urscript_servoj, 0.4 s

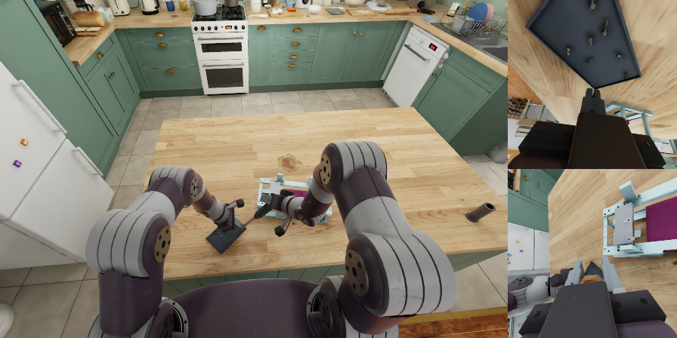R joints 2 8 67 99 141 45 -128, 450 -99 190, 63 43 -64, 0 -83 -56, 35. L joints -10 42 58 64 72 30 32, 422 17 44, 0 -48 -87, 100 0 0, 2. Torso joints 772. Base. Camera 20 -7 884, 64 -6 -76, -9 -100 0
servoj([0.0266, 0.1347, 1.1744, 1.7262, 2.4548, 0.7880, -2.2418]) # right
rq_move(159) # right
servoj([-0.1750, 0.7401, 1.0071, 1.1161, 1.2487, 0.5207, 0.5671]) # left
rq_move(250) # left
set_torso([0.772])
set_base([0.000, 0.000, 0.0000])

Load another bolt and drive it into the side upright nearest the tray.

servoj([0.0122, 0.1508, 1.1860, 1.7090, 2.4733, 0.7975, -2.2463]) # right
rq_move(185) # right
servoj([-0.1745, 0.7387, 1.0081, 1.1157, 1.2505, 0.5242, 0.5650]) # left
rq_move(255) # left
